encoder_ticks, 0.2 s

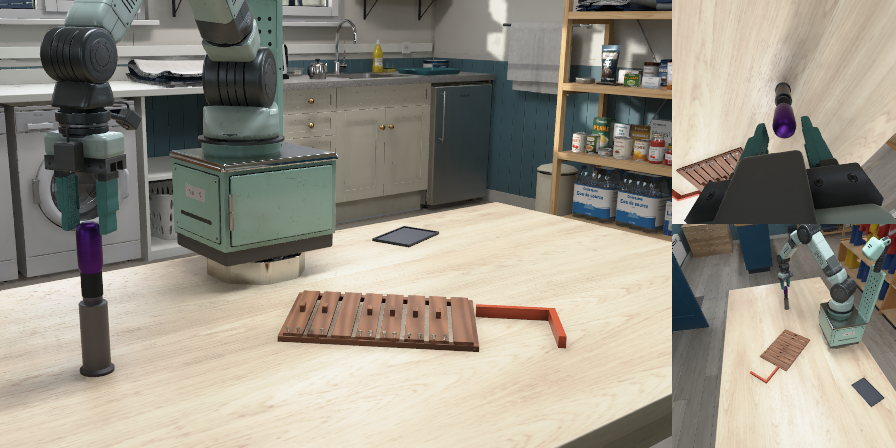R joints 49 37 -10 100 8 43 -7, 279 -440 976, -1 0 -100, -83 -56 1, 48. Camera 1345 -839 1243, -77 59 -24, 61 79 1
2600,2469,1935,3190,2145,2542,1973,48

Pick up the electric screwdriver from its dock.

2604,2511,1943,3201,2154,2488,1967,48
